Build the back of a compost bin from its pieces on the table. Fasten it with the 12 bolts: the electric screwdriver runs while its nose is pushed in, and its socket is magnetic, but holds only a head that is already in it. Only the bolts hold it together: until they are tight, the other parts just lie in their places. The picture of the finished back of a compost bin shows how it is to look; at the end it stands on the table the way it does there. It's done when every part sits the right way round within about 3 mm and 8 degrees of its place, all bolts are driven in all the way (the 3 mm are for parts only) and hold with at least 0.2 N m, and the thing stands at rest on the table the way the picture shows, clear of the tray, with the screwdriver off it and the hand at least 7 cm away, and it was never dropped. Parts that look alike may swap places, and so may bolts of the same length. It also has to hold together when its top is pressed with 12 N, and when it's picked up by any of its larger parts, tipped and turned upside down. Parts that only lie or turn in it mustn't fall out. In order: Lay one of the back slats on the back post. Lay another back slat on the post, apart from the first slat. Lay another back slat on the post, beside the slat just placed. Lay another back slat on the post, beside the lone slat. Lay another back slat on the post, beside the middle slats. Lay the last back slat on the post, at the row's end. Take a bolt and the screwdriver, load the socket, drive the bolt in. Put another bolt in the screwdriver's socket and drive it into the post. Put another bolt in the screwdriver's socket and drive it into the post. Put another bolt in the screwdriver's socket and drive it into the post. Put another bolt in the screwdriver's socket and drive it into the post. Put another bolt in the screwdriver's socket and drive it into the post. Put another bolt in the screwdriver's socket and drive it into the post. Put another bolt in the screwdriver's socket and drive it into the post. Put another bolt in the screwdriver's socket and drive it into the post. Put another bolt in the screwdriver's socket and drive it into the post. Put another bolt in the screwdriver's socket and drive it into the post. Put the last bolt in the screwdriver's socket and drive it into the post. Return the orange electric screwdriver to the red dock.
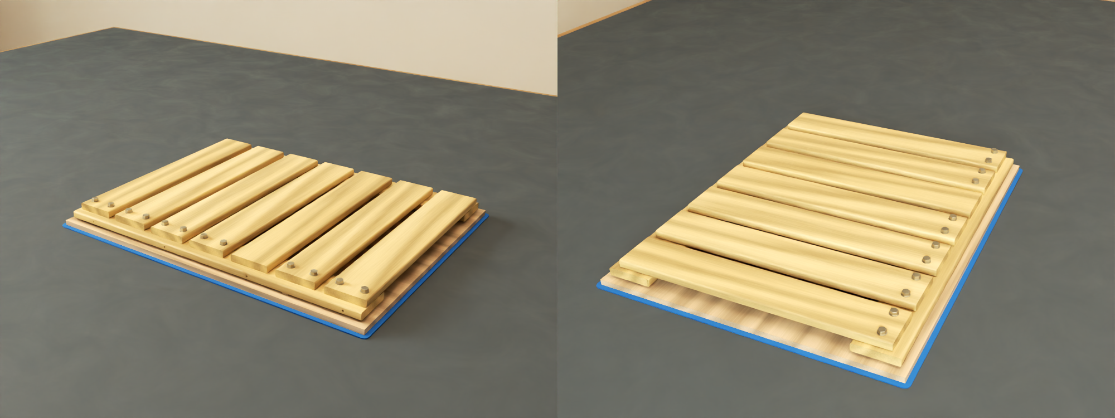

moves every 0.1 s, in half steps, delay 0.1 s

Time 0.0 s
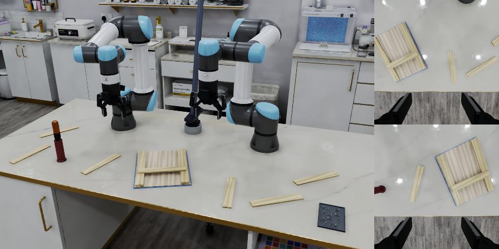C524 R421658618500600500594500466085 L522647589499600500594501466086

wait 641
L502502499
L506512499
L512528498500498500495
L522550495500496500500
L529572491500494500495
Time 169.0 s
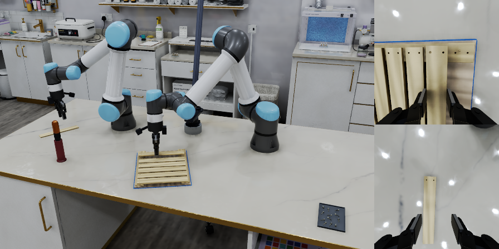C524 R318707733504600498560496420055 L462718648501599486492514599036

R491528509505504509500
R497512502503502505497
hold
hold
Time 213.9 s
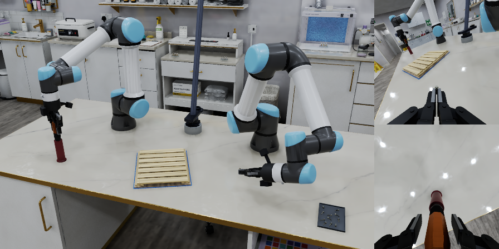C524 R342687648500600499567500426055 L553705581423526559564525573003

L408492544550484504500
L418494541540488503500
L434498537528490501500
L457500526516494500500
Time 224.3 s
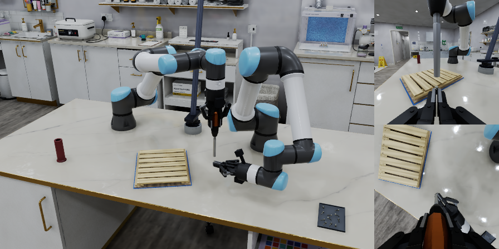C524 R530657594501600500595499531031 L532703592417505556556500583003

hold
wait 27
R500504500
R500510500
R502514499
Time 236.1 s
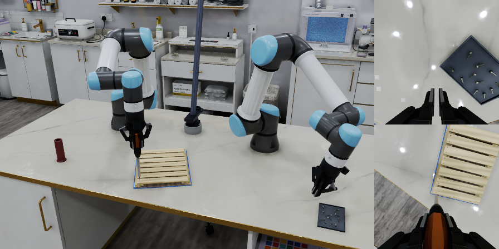C524 R449677586500600500595500532031 L631711546482598512528517405008

L571512467474534473500
L554518477482526480500
L535522485490518485500
L517522493495508491500
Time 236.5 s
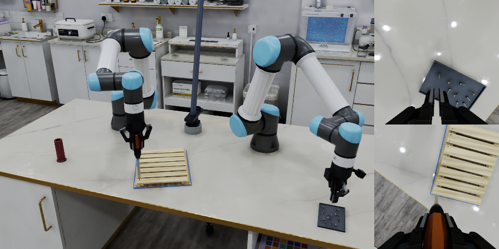C524 R449678586500600499595500532031 L643715541497600501509501400008

L507516496
L502508499
hold
hold
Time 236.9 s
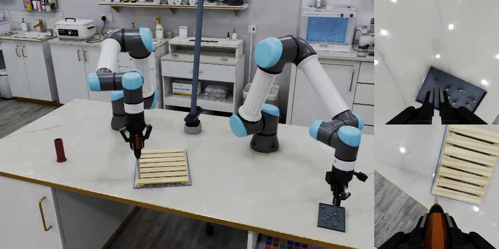C524 R449678586500600499595500532031 L644717541499600500508500400008

hold
hold
hold
hold
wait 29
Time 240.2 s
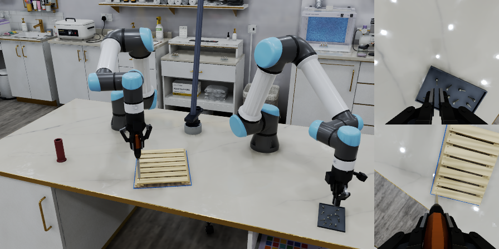C524 R449678586500600499595500532031 L644717541499600500508500400008

hold
hold
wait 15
L500502500
R499500503 L500508500
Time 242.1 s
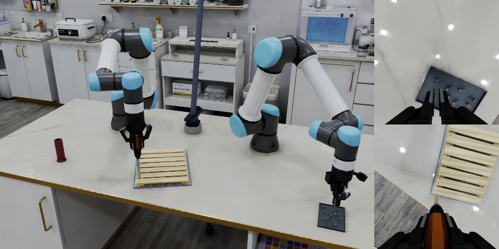C524 R449678586500600499595500532031 L644717541499600500508500400008

R498502505 L500514500
R498504505 L500520500
R496506505 L500522500
R497508504 L500520500
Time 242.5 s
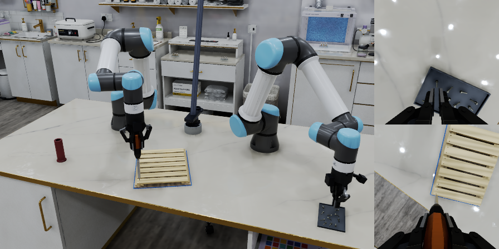C524 R449679587500600499595500532031 L644720541499600500508500400008

R499508503 L499514498
R499508503 L499510498
R500506500 L502506499
R500506500 L503506501
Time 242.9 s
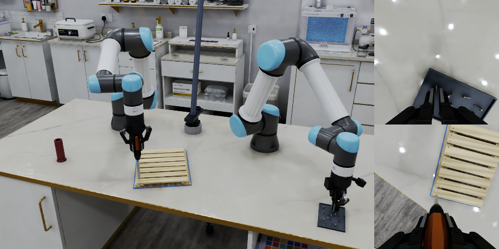C524 R448681588500600500595500532031 L644723541499600500508500400008

R500508500
R500510500 L500504500
L500502500
hold
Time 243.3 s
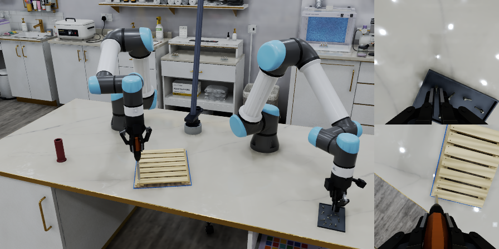C524 R448682587500600500595500532031 L644724541499600500508500400008

hold
hold
hold
hold
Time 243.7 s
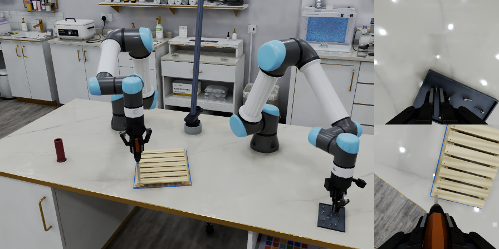C524 R448683587500600499595500532031 L644724541499600500508500400008

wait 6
R500500500502500499500
hold
hold
hold
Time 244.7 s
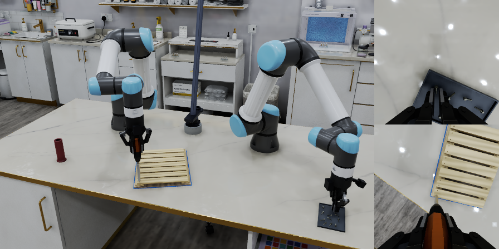C524 R448683587500600499595500532031 L644724541499600500508500400008

R501498502
hold
hold
R500502500 L499502498
R500506500 L500502496
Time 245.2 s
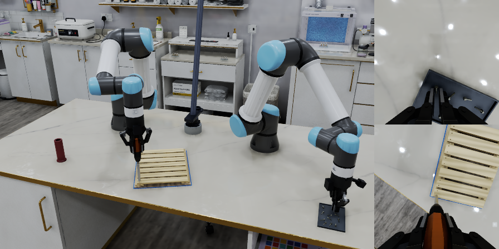C524 R448683588500600499595500532031 L644724541499600500508500400008

R500510500 L501504497
R500510500 L504504500
R501512502
R499510503 L505504502
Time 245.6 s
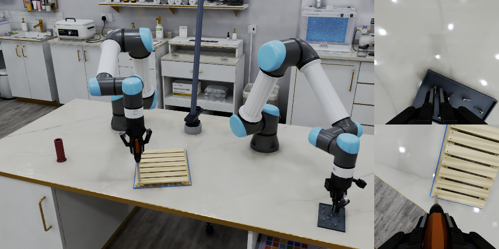C524 R448684587500600499595500532031 L644724540499600500508500400008

R498510501 L504504500
hold
R500510500
L500504500500500500495
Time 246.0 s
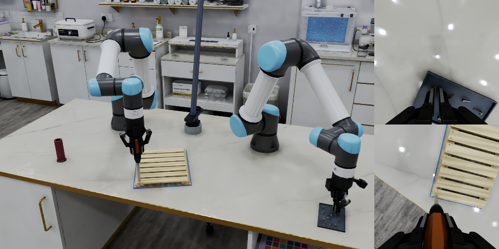C524 R448684587500600499595500532031 L645724540499600500508500400008

hold
hold
hold
hold
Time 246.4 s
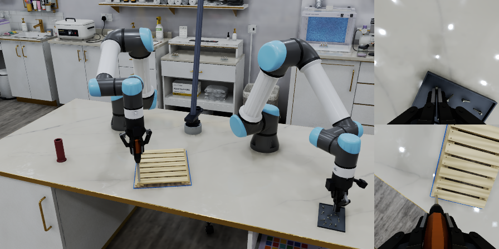C524 R448684587500600499595500532031 L645724540499600500508500400002

hold
hold
hold
hold
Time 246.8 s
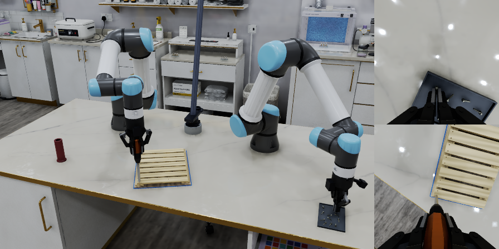C524 R448684587500600499595500532031 L645724540499600500508500400003

R500510500 L500500500
L500494500
L500480500
R499508503 L498468501
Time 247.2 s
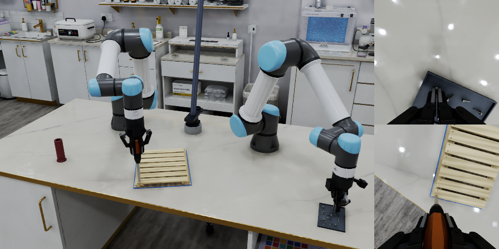C524 R448684587500600499595500532031 L645723540499600500508500400003

L490458506502494503500
R501510502 L473458513508488510500
L453466522514478517500
L436478529521470521500
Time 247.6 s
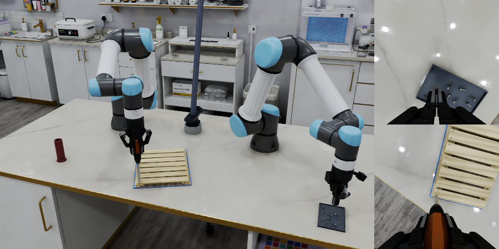C524 R448684587500600499595500532031 L641714542494600503515504401003

L424486536527464524500
R498510501 L414490539533458527500
L410494541537456525500
L409494542539456522500
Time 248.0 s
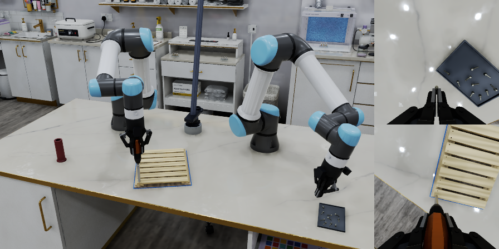C524 R448685587500600499595500532031 L624711550474595519539528412003

L410494541543456520500
L409492539546458518500
L412492540549458514500
L414492539551458510500
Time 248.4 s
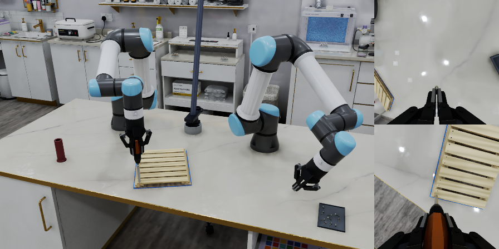C524 R448685587500600499595500532031 L604710559454581536558558442003

R501508502 L414492539555460508500
L412490540557462505500
L409490542558464502500
L407490543562464500500
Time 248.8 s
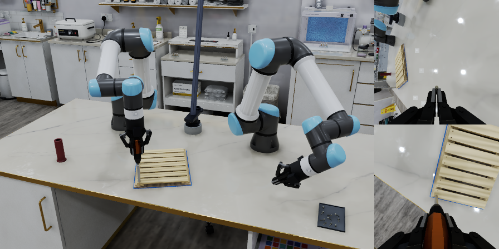C524 R448685587500600499595500532031 L585708567439562549566574489003

R501510502 L409492542564466496500
L411494542565468494500
R499510503 L412496544567472493500
L413494541568474490500
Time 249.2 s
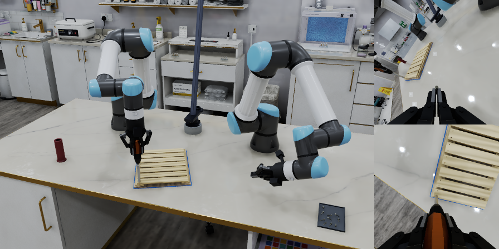C524 R448685587500600499595500532031 L565706577428539557566564539003

R498510501 L415492536570476486500
L415492536569478484500
R500510500 L416494538567480485500
L424494536557484487500
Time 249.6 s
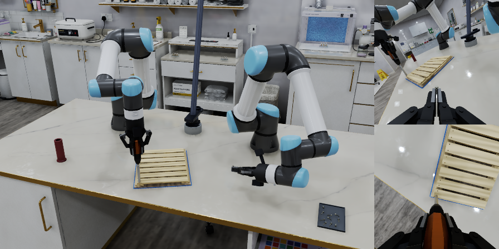C524 R448685587500600499595500532031 L546704585421517559561527574003

L432496533543488490500
L448498526528492493500
L469502519514496497500
L485502510
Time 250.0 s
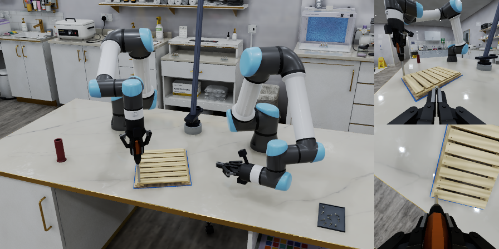C524 R448685587500600499595500532031 L533703592418506556557501583003

R501510502 L494500506
hold
hold
R498510501
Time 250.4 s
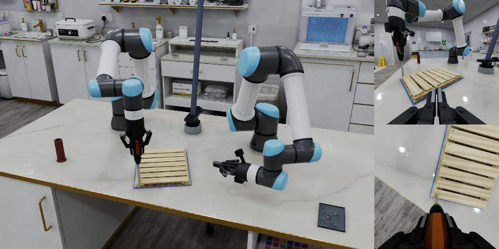C524 R448685587500600499595500532031 L532703593417505556556500583003

hold
R498512501
hold
hold
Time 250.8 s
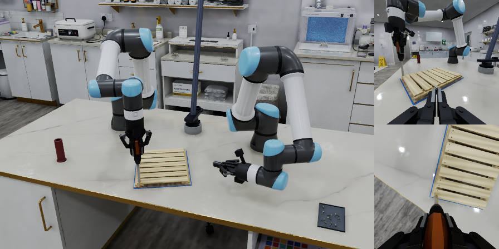C524 R448686587500600499595500533031 L532703593417505556556500583003

R501510502
hold
hold
R501510502
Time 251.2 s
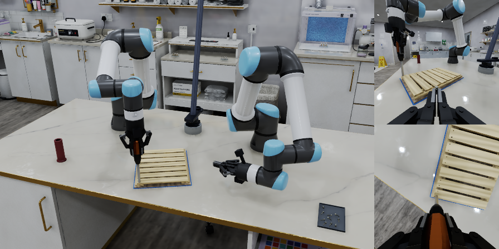C524 R448686587500600499595500532031 L532703593417505556556500583003

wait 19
R501506502
R503502501
R501492502
R504480503
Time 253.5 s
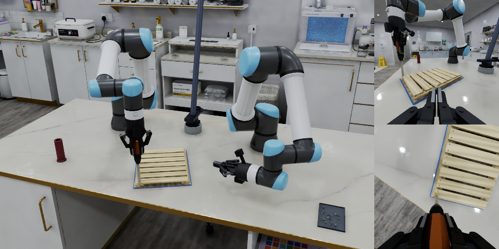C524 R448685587500600499595501532031 L532704593417505556556500583003

R515468503
R530454501
R553456500
R574462502
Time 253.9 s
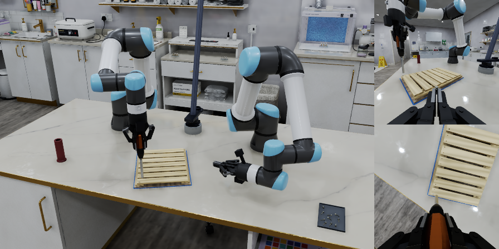C524 R455677588500600500595500532031 L532704593417505556556500583003

R587468504
R594466505
R595466507
R595466507
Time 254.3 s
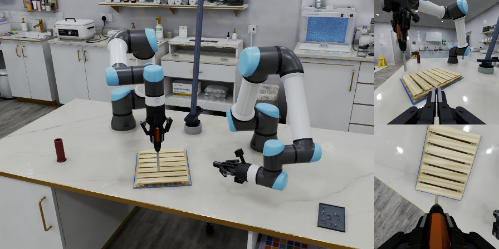C524 R475669589500600500595500532031 L532704593417505556556500583003

R596470508
R597468510
R596468508
R597468506
